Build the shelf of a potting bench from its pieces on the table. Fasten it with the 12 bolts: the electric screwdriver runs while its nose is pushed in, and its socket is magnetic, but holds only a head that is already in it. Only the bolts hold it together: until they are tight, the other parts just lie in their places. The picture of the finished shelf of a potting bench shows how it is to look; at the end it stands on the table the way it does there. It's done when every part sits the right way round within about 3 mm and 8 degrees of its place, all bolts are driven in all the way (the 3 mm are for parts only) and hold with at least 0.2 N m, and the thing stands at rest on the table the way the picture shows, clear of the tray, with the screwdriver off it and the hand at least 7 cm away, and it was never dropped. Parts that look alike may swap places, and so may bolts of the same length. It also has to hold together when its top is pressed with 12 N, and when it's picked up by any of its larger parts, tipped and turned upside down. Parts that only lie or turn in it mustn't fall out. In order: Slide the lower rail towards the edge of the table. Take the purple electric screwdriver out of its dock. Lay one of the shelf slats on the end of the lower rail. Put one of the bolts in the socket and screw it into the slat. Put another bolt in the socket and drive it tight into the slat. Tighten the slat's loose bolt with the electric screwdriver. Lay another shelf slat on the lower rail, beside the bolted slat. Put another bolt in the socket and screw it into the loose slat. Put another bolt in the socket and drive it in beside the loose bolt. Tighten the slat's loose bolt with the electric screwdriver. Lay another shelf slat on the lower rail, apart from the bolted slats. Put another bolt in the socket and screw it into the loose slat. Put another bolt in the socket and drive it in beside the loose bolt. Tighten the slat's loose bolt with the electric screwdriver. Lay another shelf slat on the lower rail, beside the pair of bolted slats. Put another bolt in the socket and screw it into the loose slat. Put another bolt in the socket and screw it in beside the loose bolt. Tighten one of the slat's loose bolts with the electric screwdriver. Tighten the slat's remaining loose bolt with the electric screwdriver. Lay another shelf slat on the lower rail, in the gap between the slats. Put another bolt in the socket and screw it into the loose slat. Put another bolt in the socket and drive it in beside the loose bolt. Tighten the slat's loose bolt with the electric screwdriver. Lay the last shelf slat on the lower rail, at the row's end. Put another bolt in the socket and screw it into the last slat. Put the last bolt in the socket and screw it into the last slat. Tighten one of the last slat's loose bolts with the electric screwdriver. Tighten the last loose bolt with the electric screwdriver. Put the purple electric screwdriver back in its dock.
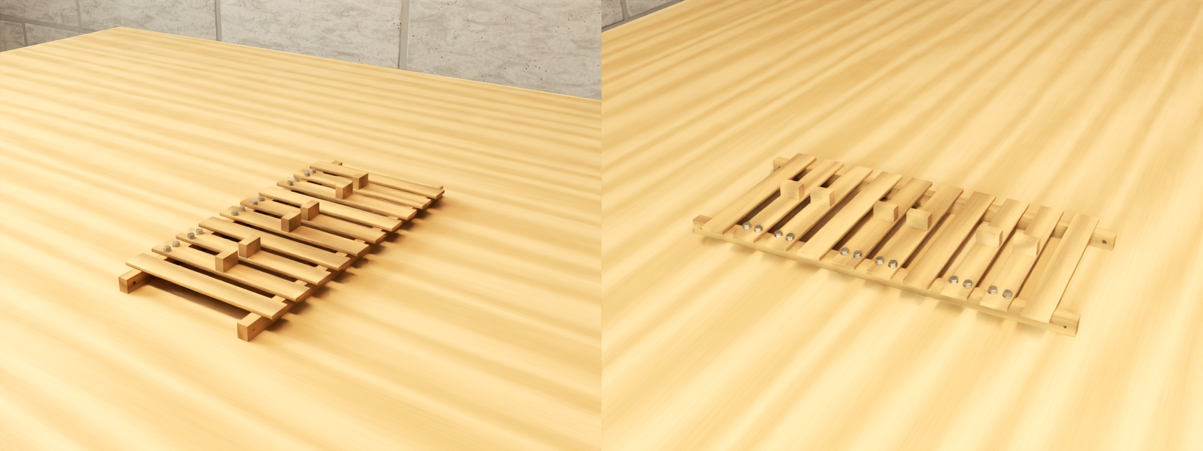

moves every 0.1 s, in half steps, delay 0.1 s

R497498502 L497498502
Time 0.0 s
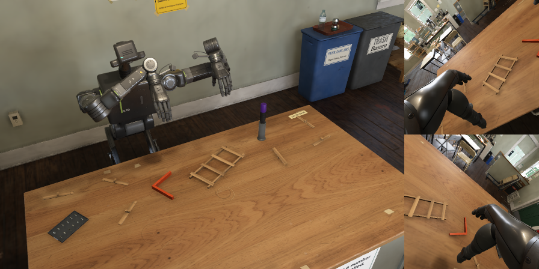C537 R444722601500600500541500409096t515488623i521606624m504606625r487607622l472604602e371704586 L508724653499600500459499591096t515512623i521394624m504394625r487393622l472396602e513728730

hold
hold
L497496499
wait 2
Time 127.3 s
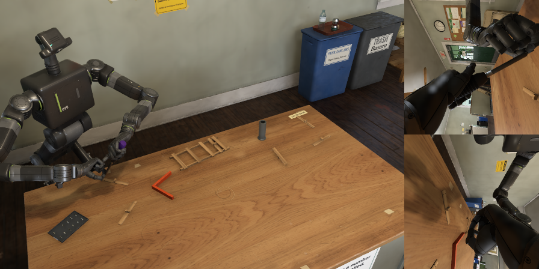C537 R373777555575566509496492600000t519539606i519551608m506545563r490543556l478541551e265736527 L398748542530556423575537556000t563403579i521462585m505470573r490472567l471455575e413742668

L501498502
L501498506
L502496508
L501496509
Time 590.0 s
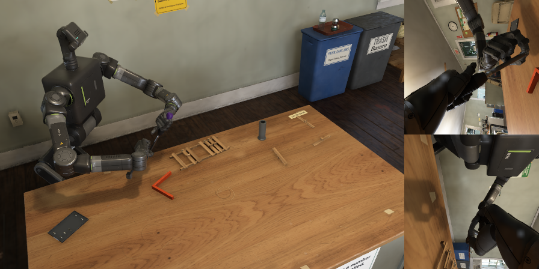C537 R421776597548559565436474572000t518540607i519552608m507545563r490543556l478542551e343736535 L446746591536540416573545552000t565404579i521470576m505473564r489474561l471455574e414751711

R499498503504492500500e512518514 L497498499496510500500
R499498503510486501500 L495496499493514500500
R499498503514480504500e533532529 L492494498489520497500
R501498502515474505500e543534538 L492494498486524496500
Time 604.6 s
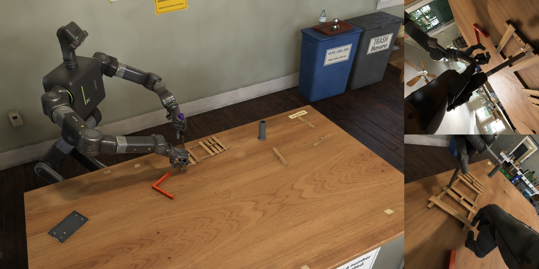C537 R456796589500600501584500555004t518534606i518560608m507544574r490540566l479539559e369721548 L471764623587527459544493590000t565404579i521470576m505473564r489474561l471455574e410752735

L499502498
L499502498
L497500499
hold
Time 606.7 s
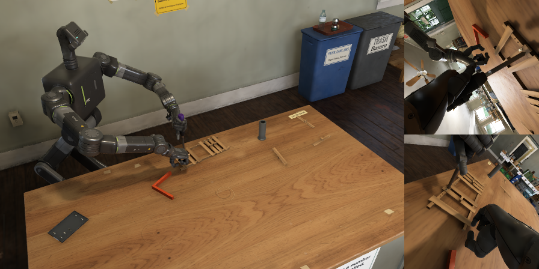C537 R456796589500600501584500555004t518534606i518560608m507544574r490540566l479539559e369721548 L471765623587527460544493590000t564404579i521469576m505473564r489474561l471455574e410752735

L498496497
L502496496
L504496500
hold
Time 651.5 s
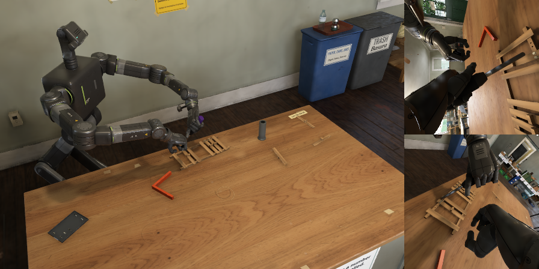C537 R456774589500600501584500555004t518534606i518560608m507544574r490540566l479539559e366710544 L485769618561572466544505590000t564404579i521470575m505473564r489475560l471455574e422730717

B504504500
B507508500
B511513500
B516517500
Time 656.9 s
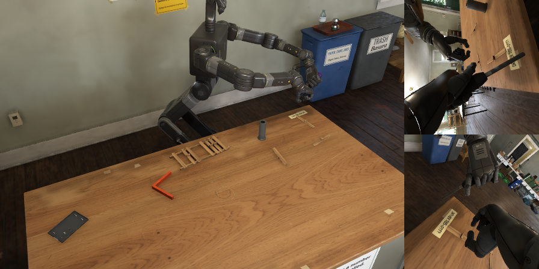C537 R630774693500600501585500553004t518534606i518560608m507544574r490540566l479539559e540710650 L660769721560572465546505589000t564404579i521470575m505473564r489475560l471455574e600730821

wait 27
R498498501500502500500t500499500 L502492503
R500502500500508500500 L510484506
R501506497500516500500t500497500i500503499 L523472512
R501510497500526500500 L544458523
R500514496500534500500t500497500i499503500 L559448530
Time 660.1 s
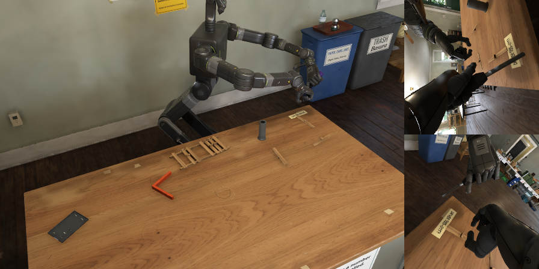C537 R630774692499600501587500548005t518533606i518561608m507544574r490540566l479539559e540710650 L663767722560572465546505589000t564404579i521470575m505473564r489475560l471455574e600729820

R500516493499538498500 L568444530
R502518492499540498500 L559450526
R502522492500540500500e512496509 L543458519
R502522492500540500500 L524472514
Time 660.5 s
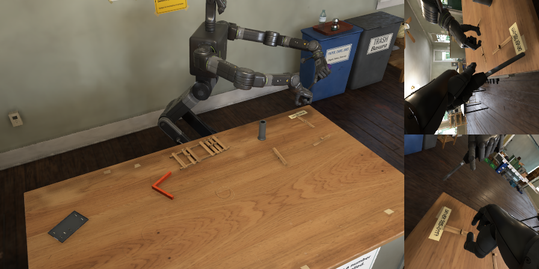C537 R631778691500600501597500525009t518530606i518564608m507544574r490540566l479539559e540708650 L675757727560572464546506589000t564404579i521470575m505473564r489475560l471455574e601723814

R502520492500540500500
R503516494500540500500 L500492504
R504516495500540500500
R504516495499540498500
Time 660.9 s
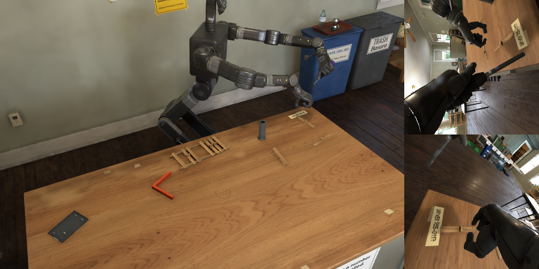C537 R632783689500600501600500499009t518530606i518564608m507544574r490540566l479539559e542709652 L679754729560572464546506589000t564404579i521470575m505473564r489475560l471455574e601720811

R505518493499542498500
R505520493500540500500e523512524
R502520492498540501500
R502516492498540501500
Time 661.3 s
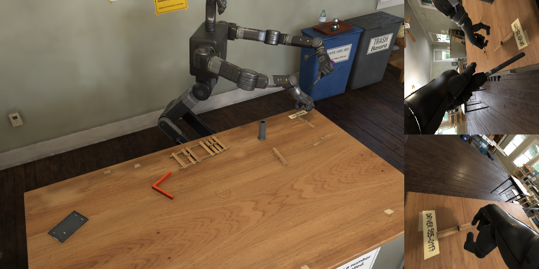C537 R633787688500600501596500471009t518530606i518564608m507544574r490540566l479539559e545712655 L679754729560572465546505589000t564404579i521470575m505473564r489475560l471455574e601720811

R502518492500540500500
R505518493500540500500
R504518491500540500500
R503518494498540501500
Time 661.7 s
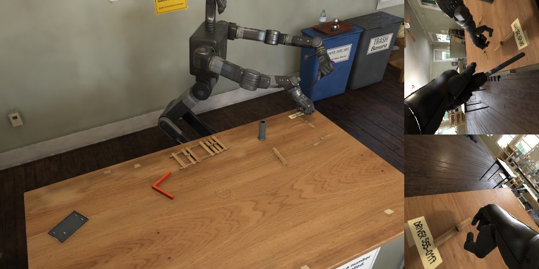C537 R634791686500600501584500446009t518530606i518564608m507544574r490540566l479539559e549715659 L679754729560572465546505589000t564404579i521470575m505473564r489475560l471455574e601720811

R503518494498540501500e527514535
R504518495499538498500
R503518494499538498500
R500514493500534500500
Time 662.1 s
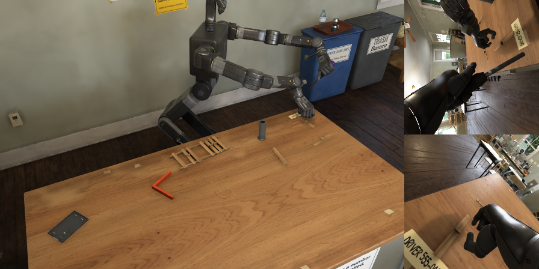C537 R635795684500600500567500426009t518530606i518564608m507544574r490540566l479539559e554718665 L679754729560572465546505589000t564404579i521470575m505473564r489475560l471455574e601720811

R501510495500526500500
R501506495500518500500
hold
hold
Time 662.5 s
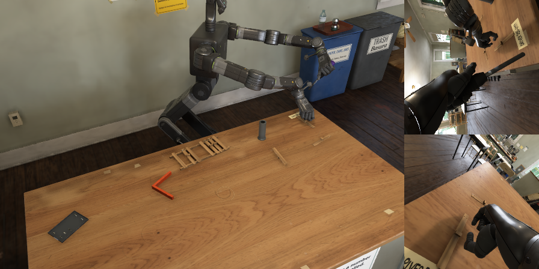C537 R636798683500600501551500414009t518530606i518564608m507544574r490540566l479539559e557721670 L679754729560571464546505589000t564404579i521470575m505473564r489475560l471455574e601720811

hold
hold
hold
hold
hold
hold
hold
R498498501
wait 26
R499500503
R502508511500502500500
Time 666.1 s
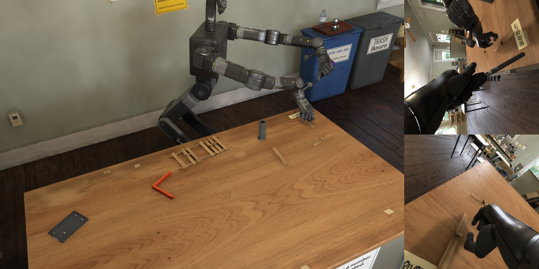C537 R636798683500600500550500414009t518530606i518564608m507544574r490540566l479539559e557722670 L679754729560572465546505589000t564404579i521470575m505473564r489475560l471455574e601720811

R504516519
R508522525500502500500
R507522524
R503520517
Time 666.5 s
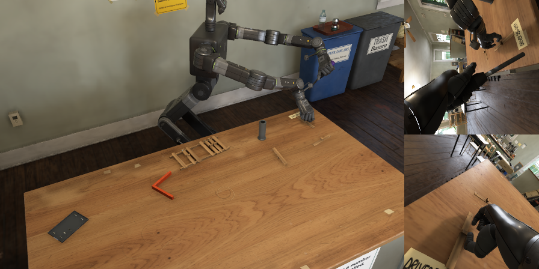C537 R637802686500600501549501413009t518530606i518564608m507544574r490540566l479539559e558724674 L679754729560572465546505589000t564404579i521470575m505473564r489475560l471455574e601720811

R500516507
R497516502
R497512502
R496506500
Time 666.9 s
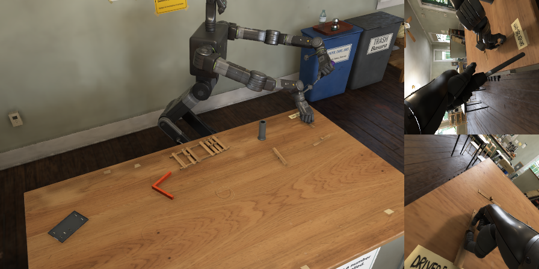C537 R638806688500600501549501413009t518530606i518564608m507544574r490540566l479539559e559727677 L679754729560572464546505589000t564404579i521470575m505473564r489475560l471455574e601720811

hold
R497498499
Rt500505500i501495500
hold
Ri501495500
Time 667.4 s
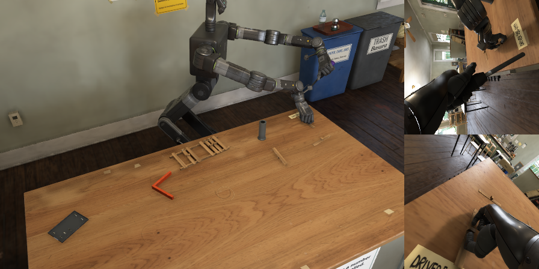C537 R638806688500600500549500413008t518530606i518563608m507544574r490540566l479539559e559727677 L679754729560572465546505589000t564404579i521470575m505473564r489475560l471455574e601720811

Ri500496500
Rt500499499i500499499r500500499
Rt500500499i500499499m500500497r500500497l500500498
Rt500502499i500497499
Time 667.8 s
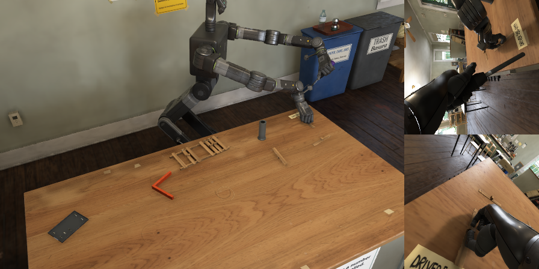C537 R638806688500600501549500413002t518534606i518557608m507544574r490540566l479539559e559727677 L679754729560572465546505589000t564404579i521470575m505473564r489475560l471455574e601720811

Rm500500497r500500497l500500497
Rm500500497r500500497
Rt500502499i500498499m500500497r500500497l501501498
Ri500498499m500500497r500500497l500501498
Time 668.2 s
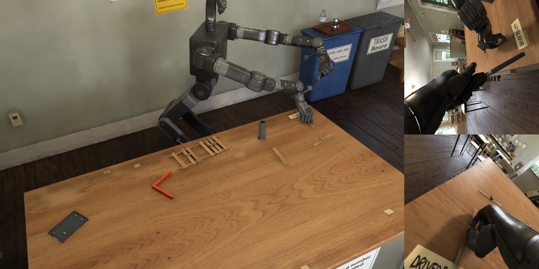C537 R638806688500600501549500413000t517535606i519556607m507544570r490540562l479539556e559727677 L679754729560572464546505589000t564404579i521470575m505473564r489475560l471455574e601720811

Rt500502499i500497499m500500497r500501498
Rl500501498
Rr500501499
Rt500503499
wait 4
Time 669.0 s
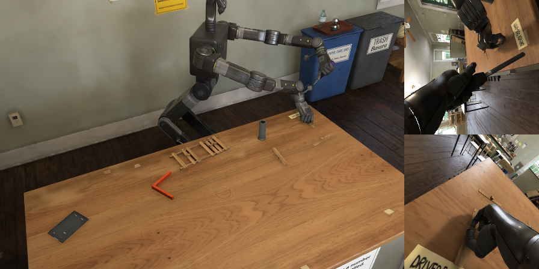C537 R638806688500600500549500413000t517535606i519555607m507544566r490542559l479541553e559727677 L679754729560572465546505589000t564404579i521470575m505473564r489475560l471455574e601720811

R497492499
R496480500
R496466500
R496454500
R497450502
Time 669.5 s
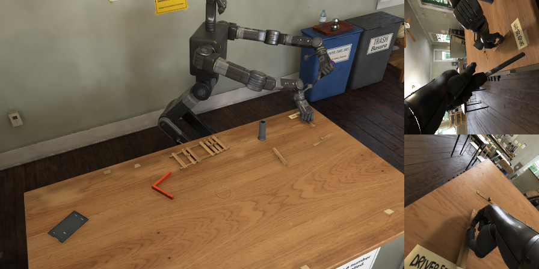C537 R637802688500600500549500413000t517536606i519555607m507544566r490542559l479541553e559726676 L679754729560572464546505589000t564404579i521470575m505473564r489475560l471455574e601720811

R496456500
R496470500
hold
hold
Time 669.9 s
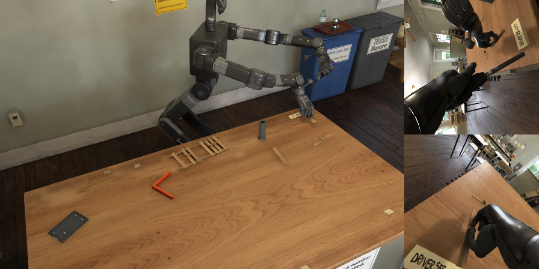C537 R637795688500600500549500413000t517536606i519555607m507544566r490542559l479541553e558722673 L679754729560572464546505589000t564404579i521470575m505473564r489475560l471455574e601720811

R497496499
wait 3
R498498501
hold
Rt501502500
hold
hold
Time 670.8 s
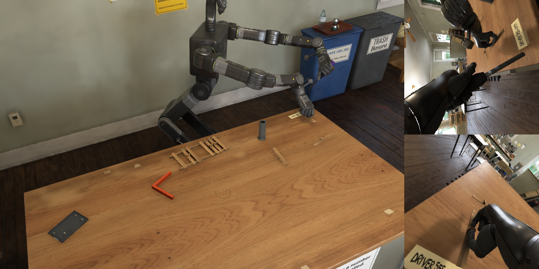C537 R637795688500600501549500413000t517536606i519555607m507544566r490542559l479541553e558722673 L679754729560572464546505589000t564404579i521470575m505473564r489475560l471455574e601720811

Ri501497498
Rt500503499
hold
hold
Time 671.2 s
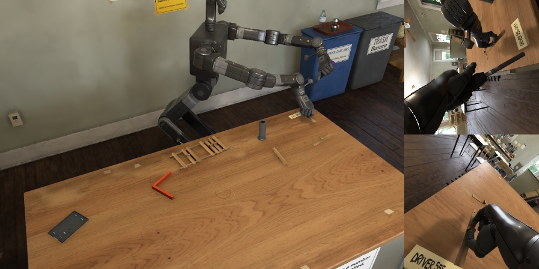C537 R637795688500600501549501413000t518536606i519555607m507544566r490542559l479541553e558722673 L679754729560572464546505589000t564404579i521470575m505473564r489475560l471455574e601720811

hold
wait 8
Ri500497499
hold
hold
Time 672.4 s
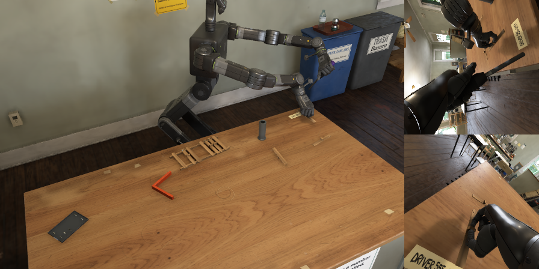C537 R637795688500600501549500413000t518536606i519555608m507544566r490542559l479541553e558722673 L679754729560572464546505589000t564404579i521470575m505473564r489475560l471455574e601720811

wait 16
Rt501502499
hold
hold
hold
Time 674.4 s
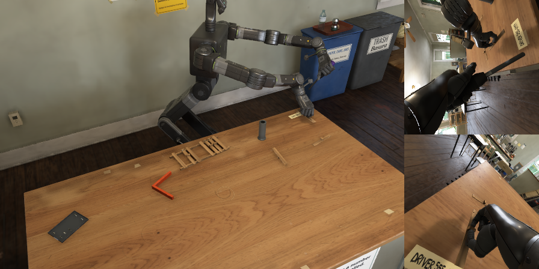C537 R637795688500600501549501413000t518536606i519555608m507544566r490542559l479541553e558722673 L679754729560572464546505589000t564404579i521470575m505473564r489475560l471455574e601720811

hold
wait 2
R494494497501498502500
R487488494506494506500i501497498
R477480488511488515500
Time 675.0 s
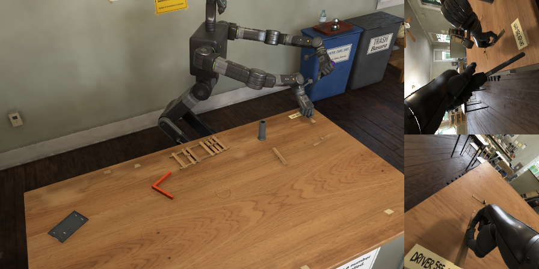C537 R636795688499600501550501413000t518536606i519555608m507544566r490542559l479541553e558721673 L679754729560572464546505589000t564404579i521470575m505473564r489475560l471455574e601720811

R466474485515482521500
R458470483519480524500e478474462
R455466482520478526500
R456464479521476527500
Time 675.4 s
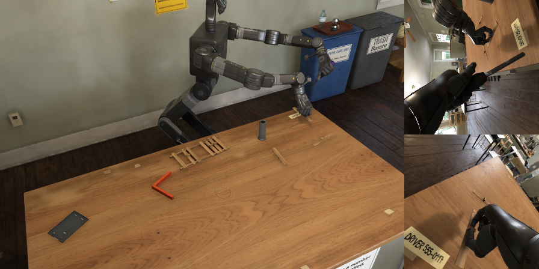C537 R629790685485598511558518421000t518536606i519555608m507544566r490542559l479541553e554718666 L679754729560572465546505589000t564404579i521470575m505473564r489475560l471455574e601720811

R457466478521476527500
R457462478522476526500
R457464481521476525500
R454464480521476525500
